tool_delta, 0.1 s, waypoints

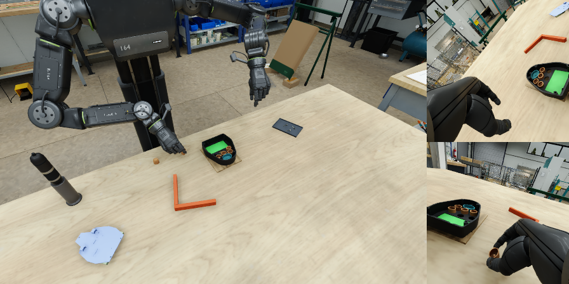R -125 588 566, 45 88 14, 44 -9 -89, 8, tips 13 25 104, 13 55 106, 5 37 56, -8 35 49, -18 34 45. L 145 435 667, 0 100 1, -16 -1 99, 18, tips 13 -18 104, 12 -61 105, 5 -37 62, -8 -34 56, -18 -33 50. Base. Camera 617, -1 70 72, 100 1 0

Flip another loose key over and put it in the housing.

R499500503498510516492t501506499i501494499m500500500r500499500l500499501 L500500500500500500499t500500500i501500500m500500500r500500500l500500500 B500499500
